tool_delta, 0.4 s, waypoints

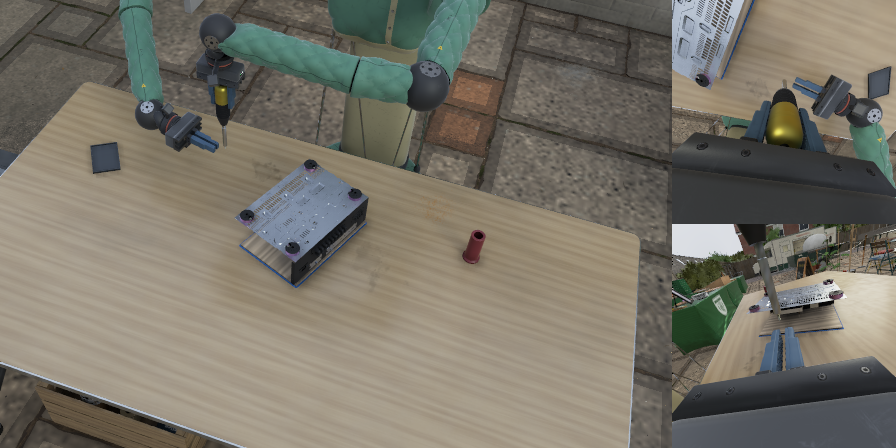R -241 1412 1433, 88 9 -47, -47 0 -88, 6. L -203 1233 1419, 0 100 0, -95 0 31, 37. Base. Camera 1554, 6 77 64, 100 -7 0

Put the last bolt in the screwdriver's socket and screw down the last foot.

R552509444500500500540 L497411501500500500465 B500500500
